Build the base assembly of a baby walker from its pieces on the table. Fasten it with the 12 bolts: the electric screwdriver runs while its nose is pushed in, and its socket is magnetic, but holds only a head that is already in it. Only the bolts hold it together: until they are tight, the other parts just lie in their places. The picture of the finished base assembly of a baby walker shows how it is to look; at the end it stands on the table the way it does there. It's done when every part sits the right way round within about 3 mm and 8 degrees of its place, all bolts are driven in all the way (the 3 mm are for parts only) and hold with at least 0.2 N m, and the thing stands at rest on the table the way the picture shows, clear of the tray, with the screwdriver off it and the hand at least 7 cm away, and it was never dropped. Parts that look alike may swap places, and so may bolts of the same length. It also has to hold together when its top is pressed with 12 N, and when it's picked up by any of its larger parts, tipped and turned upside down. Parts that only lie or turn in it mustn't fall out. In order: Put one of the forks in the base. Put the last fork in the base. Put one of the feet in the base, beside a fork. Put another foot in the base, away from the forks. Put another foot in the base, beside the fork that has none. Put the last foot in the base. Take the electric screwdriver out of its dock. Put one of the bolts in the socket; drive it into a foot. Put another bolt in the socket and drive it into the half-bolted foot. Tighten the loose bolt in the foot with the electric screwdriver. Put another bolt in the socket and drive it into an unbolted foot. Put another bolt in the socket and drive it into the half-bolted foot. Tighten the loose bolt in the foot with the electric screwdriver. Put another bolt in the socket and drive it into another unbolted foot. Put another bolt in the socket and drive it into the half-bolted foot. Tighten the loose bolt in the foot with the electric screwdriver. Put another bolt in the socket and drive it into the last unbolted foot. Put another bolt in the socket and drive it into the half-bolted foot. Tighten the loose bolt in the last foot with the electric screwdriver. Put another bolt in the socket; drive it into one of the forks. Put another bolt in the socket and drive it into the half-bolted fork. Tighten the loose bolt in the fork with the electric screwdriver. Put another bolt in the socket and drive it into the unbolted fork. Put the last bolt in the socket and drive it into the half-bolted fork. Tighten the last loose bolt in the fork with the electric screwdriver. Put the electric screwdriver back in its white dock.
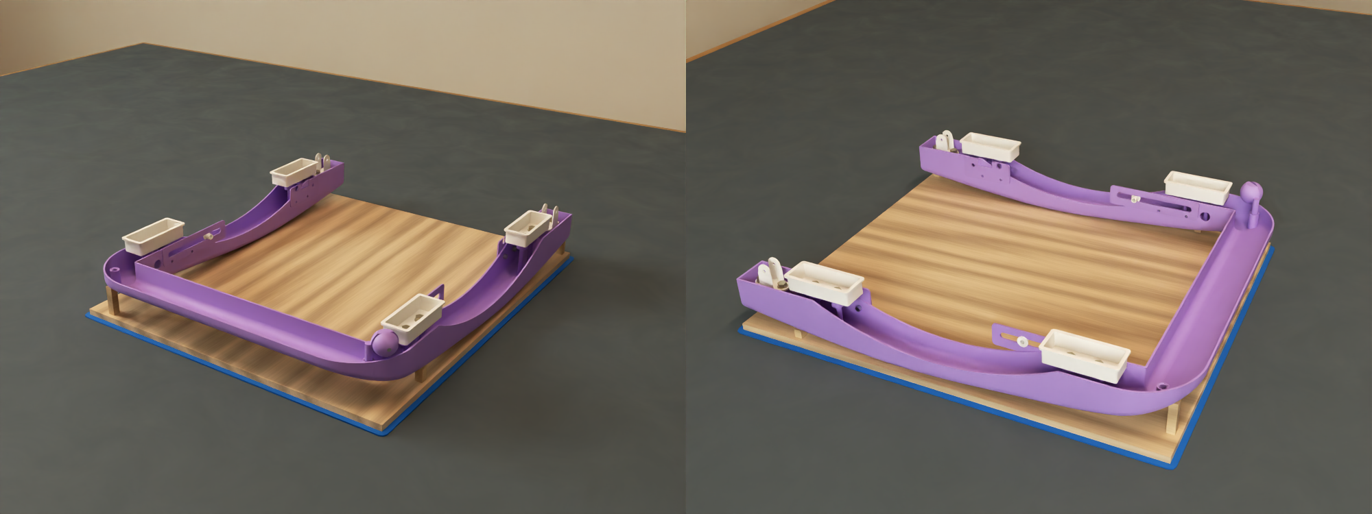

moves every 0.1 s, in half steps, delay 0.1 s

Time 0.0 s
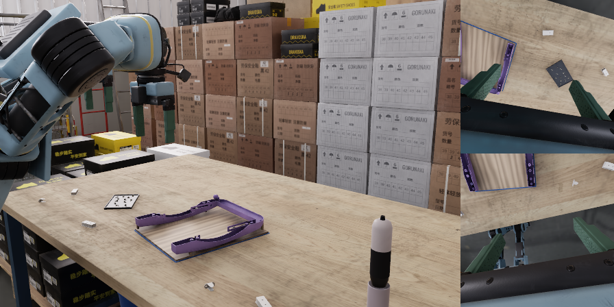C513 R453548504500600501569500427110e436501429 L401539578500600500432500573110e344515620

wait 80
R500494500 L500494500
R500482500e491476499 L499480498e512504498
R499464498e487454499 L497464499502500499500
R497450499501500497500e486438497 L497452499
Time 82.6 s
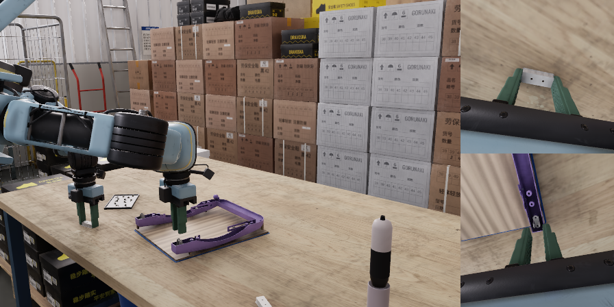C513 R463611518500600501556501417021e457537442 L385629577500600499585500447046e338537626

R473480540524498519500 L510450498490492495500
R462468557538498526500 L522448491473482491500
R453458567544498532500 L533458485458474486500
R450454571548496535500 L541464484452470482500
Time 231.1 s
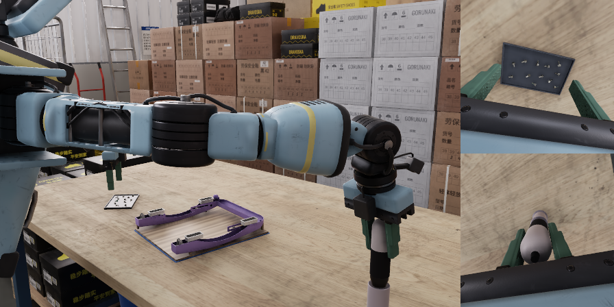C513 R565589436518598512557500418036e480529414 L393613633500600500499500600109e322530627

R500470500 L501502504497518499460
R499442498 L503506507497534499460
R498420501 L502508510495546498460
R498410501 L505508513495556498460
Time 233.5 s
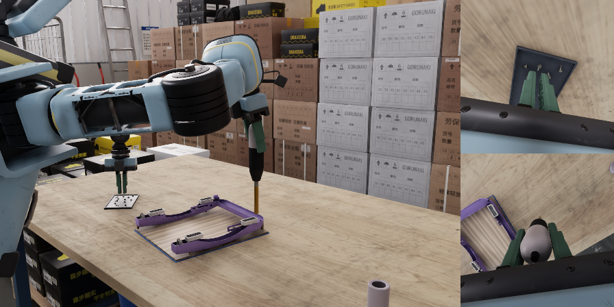C513 R510554506520598507532501405036e486517430 L397623643501599484600499504007e330539626

R436494584500508500500 L500502500
R434492585500508500500
R434490585500510500500e508480587
R435492587500510500500 Le502498499
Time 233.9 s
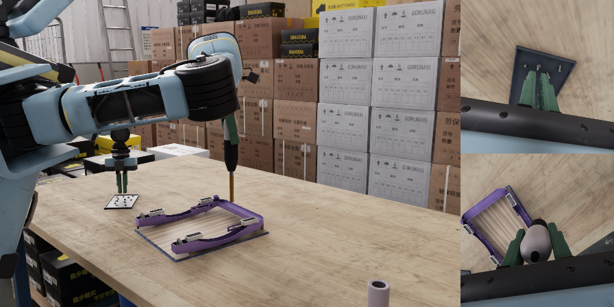C513 R495553524520598505525500403036e488513448 L397624643501599484600500504007e330540626

R437492588500510500500
R439492588502508499500
R437502582501508502500
R437494582502510499500
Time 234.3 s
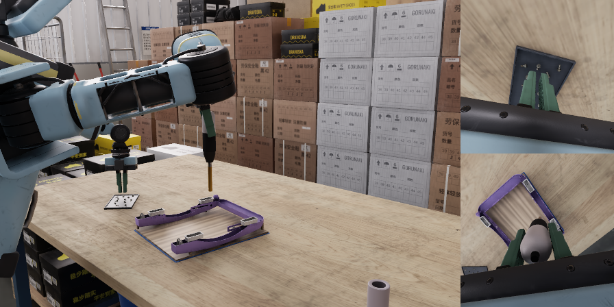C513 R482553543521598504518500402036e486510469 L397624643501599484600500504007e330539626

R435492583502510499500
R436492584500508500500e465486593
R436490584500508500500
R435488583500510500500
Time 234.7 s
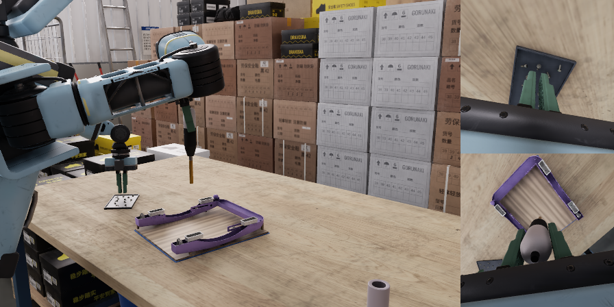C513 R467552561520598502511500401036e478507490 L397624643501599484600500504007e330540626

R435484581502510499500
R435490581502508499500e437488582
R435492583502508499500
R437494582500508500500
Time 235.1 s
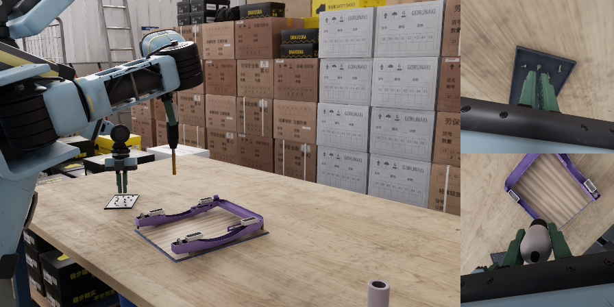C513 R453549579521598501504500400036e464505508 L397623643501599484600499504007e330538625

R446504572500508500500
R458500559502506499500
R474510533502504499500
R488520513
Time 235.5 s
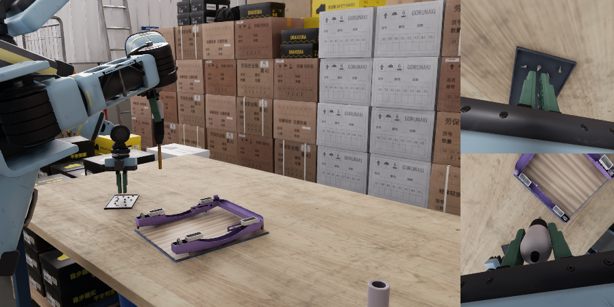C513 R442549593521598500498500400036e450507520 L397624643501599484600500504007e330539625

R497516503
hold
R500498500
hold
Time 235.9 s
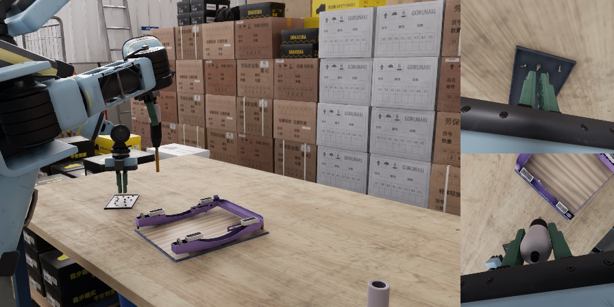C513 R441552594521598500498500400036e450508520 L397624643501599484600500504007e330539625

hold
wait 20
L499508496
L500516494
L500516494
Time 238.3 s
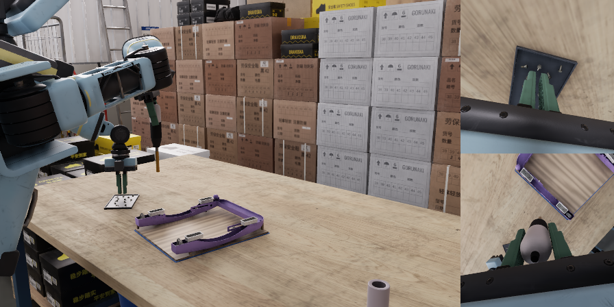C513 R441552594521598500498500400036e450508520 L397626643501599484600500504007e331540625

L499512496
L499508498
L499506498
hold
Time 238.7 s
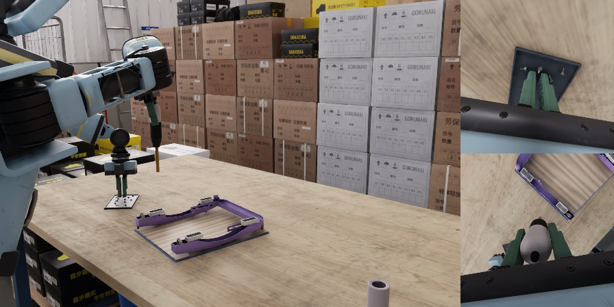C513 R441552594521598500498500400036e450508520 L397628642501599484600500504007e331541625

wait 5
L500500500
L500502500
hold
L500502500
L500502500
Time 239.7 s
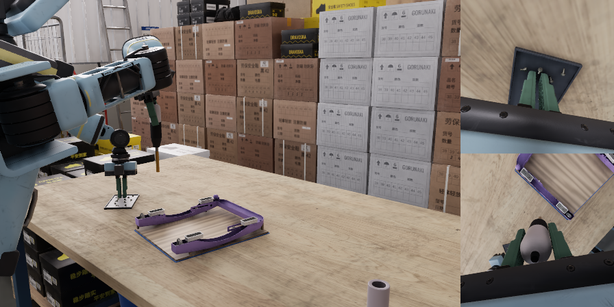C513 R441552594521598500498500400036e450508520 L397628642501599484600500504007e331541625

L500504500
hold
L500500500
hold
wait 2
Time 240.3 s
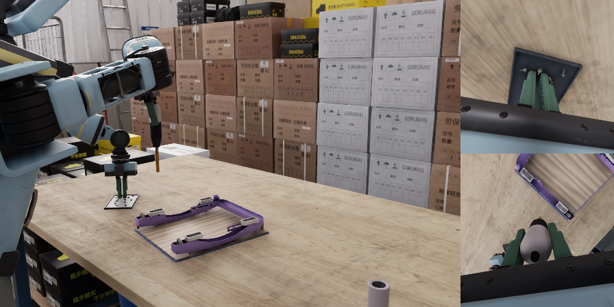C513 R441552594521598500498500400036e450508520 L397629642501599484600500504007e331541625

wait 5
L501500502
hold
hold
L499500498500500500493
hold
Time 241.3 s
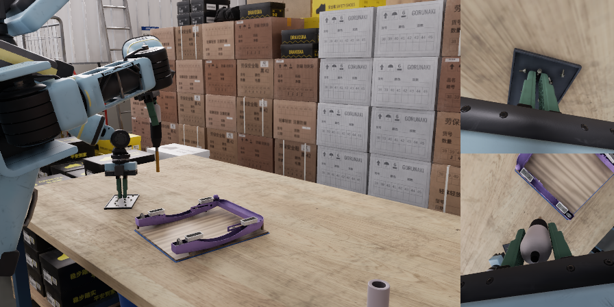C513 R441552594521598500498500400036e450508520 L397629642501599484600500504003e331541625

L500502500
hold
hold
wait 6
L501488497501502497500
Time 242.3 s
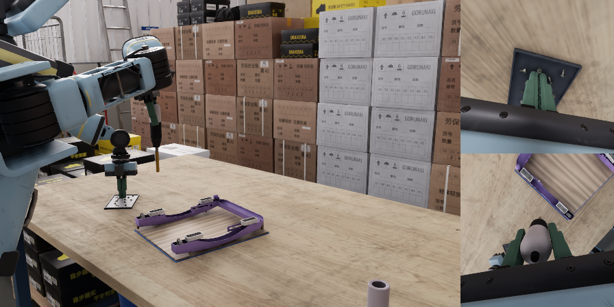C513 R441552594521598500498500400036e450508520 L397629642501599484600500504001e331541625

L506466493504506494500
L519456482511514483500
L534468466519528471500
L542478454522536462500
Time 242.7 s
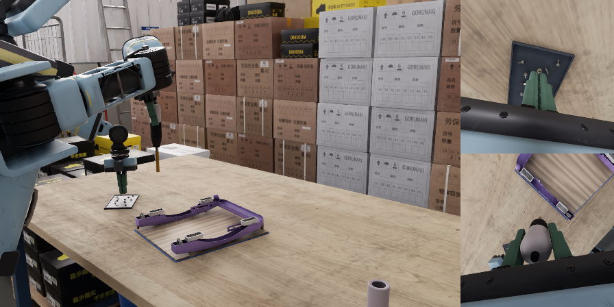C513 R441552594521598500498500400036e450508520 L400622639509599490599491495001e325538626

L546478448523538459500
L546476448525536458500e467494502
L548474447527536460500
L548474447530536461500
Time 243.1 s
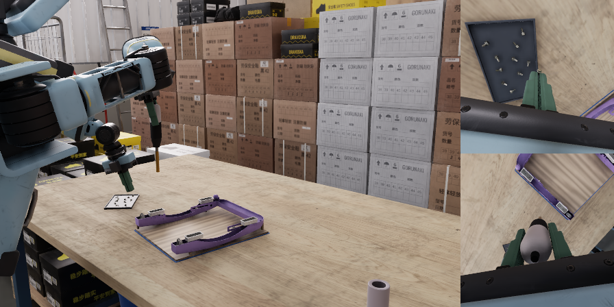C513 R441553594521598500498500400036e450508520 L410617629537593502587467464001e318537627

L548474445532536460500
L546476446534534461500
L544476447540530463500
L545476444542528465500
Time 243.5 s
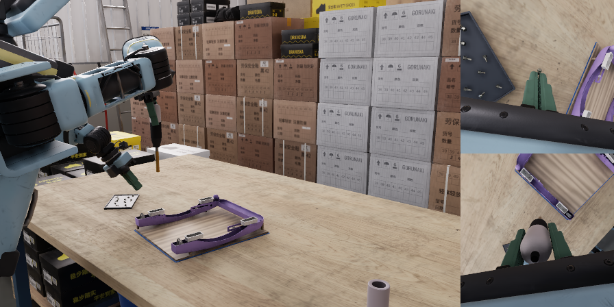C513 R441552594521598500498500400036e450508520 L420612617563577511563458434001e316542626

L546472446544524464500
L545470449547522465500
L545470449549520466500
L543472449549518466500
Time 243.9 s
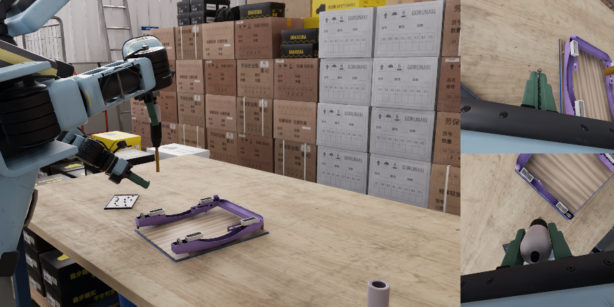C513 R441552594521598500498500400036e450508520 L430606605582553520540472413001e318554622

L539474451547518467500
L531478458541516472500
L524482467531512480500
L514488480518506487500
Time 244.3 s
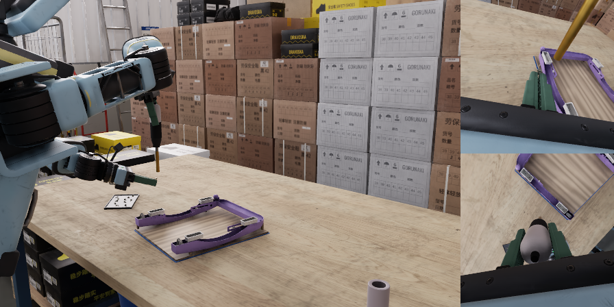C513 R441552594521598500498500400036e450508520 L438601596594527522525495403001e322564618

L505494492509502495500
hold
hold
hold
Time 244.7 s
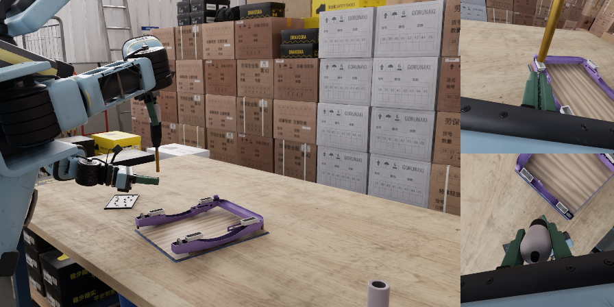C513 R441552594521598500498500400036e450508520 L439599594595523522523500403001e322565617

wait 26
R500498500500496500500
R498498501500486500500
R496498501500476500500
R496500501500470500500
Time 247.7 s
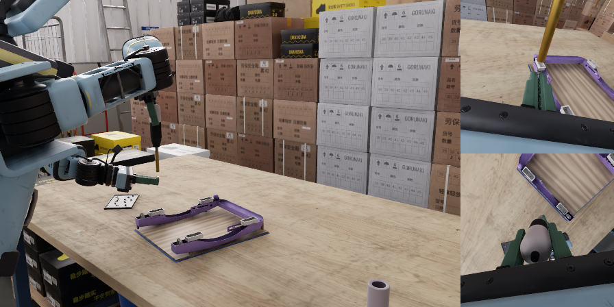C513 R440552594521598502508500400036e451508520 L439599594595523522523500403001e322565617

R498500501500466500500
R496500501500462500500
R496500500500462500500
R497500499500464500500
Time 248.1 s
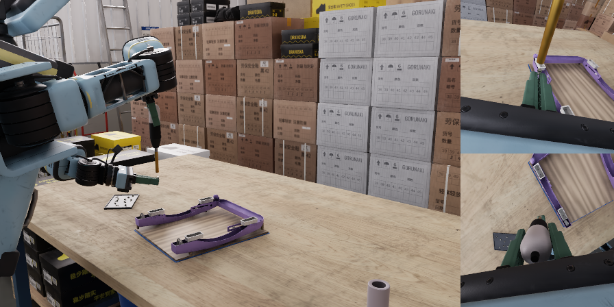C513 R440553595520598508534500406036e454509518 L439599594595523522523500403001e322565617

R498500501500464500500
R498500501500464500500e511498489
R496500501500464500500
R496500501500464500500
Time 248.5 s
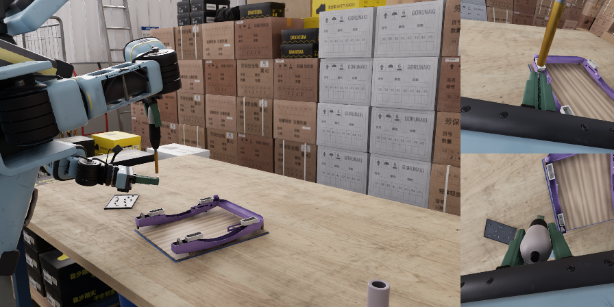C513 R439553595517598513559501419036e457509516 L440599594595522522523500403001e322564617

R496504500498462501500
R497498499500462500500
R496498500500464500500
R496500500500464500500 L500498500
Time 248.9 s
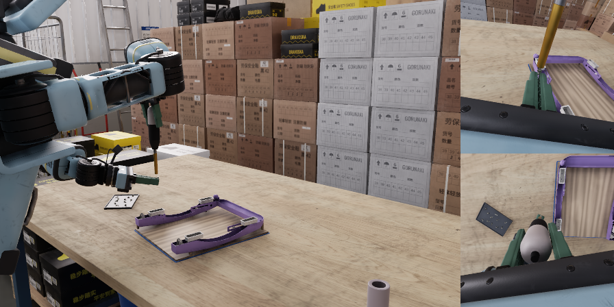C513 R439554595513598517579500439036e459511514 L439599594595523522523500403001e322565617

R496500501500464500500e510500492
R498500501500466500500 L500500500
R497498499500470500500
R496494500501478502500
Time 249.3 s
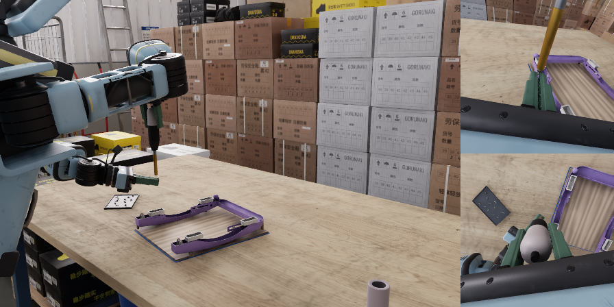C513 R438554595508598520592500461036e461512513 L440599594595523522523500403001e322565617

R498500501500486500500
hold
R500498500500498500500
hold
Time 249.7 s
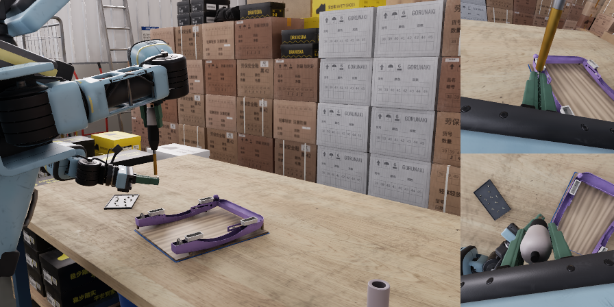C513 R438555595507598520594500467036e461512513 L439599594595523522523500403001e322565617

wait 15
R501498497
R503500497
R506500498
R504500500
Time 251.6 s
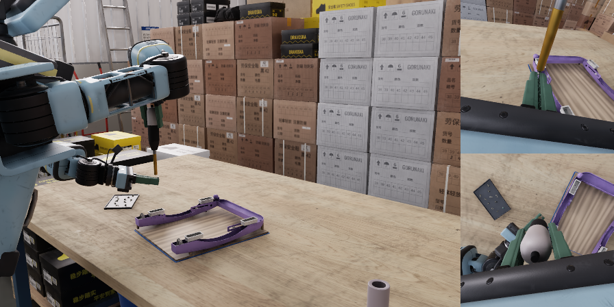C513 R438555595507598520594500467036e462513512 L439599594595523522523500403001e323565617

R503500501
hold
R502500499
hold
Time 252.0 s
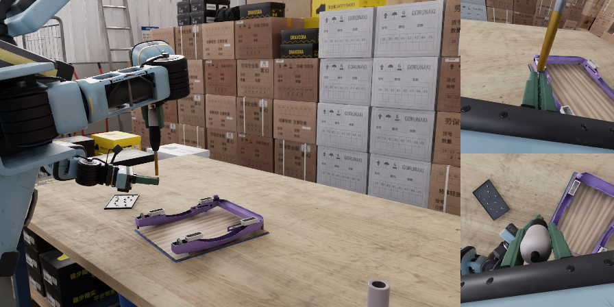C513 R439555595507598520594500467036e462513512 L439599594595523522523500403001e323565617

R504500499
R503500501
R503500501
R502500499
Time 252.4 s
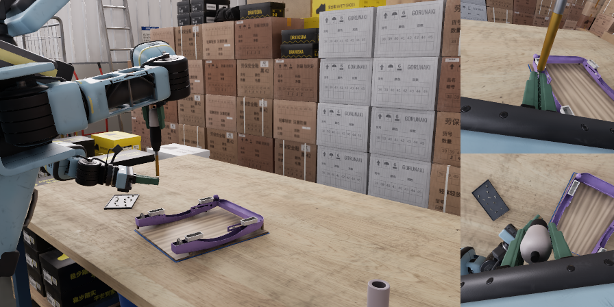C513 R439556595507598520594501467036e462513512 L440599594595523522523500403001e323565617

hold
R502500499
R503500501
R504500500
